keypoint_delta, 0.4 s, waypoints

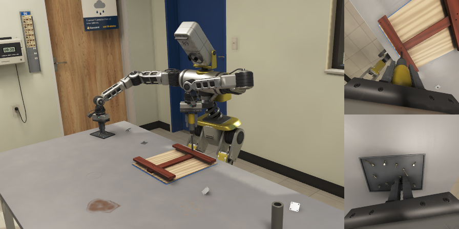R -499 754 2217, 0 100 0, -86 0 52, 8. L 73 587 1769, 0 100 0, -99 0 12, 34. Base. Camera 1529, -1 29 96, 100 5 0

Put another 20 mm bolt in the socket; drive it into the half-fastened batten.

R500501500504500498496500502 L500504501510499496490499499 B500500500
